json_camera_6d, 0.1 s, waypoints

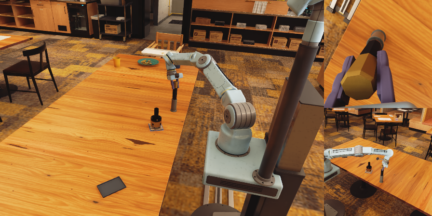R 80 -142 1656, 15 96 22, -84 24 -48, 30. Base. Camera 881, 4 -87 -49
{"arm": {"position": [0.080, -0.142, 1.656], "rotation": [0.519, 0.111, -0.848, -0.841, 0.243, -0.483], "gripper": 0.030}, "base": [0.000, 0.000, 0.000]}

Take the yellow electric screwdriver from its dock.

{"arm": {"position": [0.080, -0.142, 1.655], "rotation": [0.523, 0.112, -0.845, -0.839, 0.240, -0.488], "gripper": 0.020}, "base": [0.000, -0.001, 0.000]}
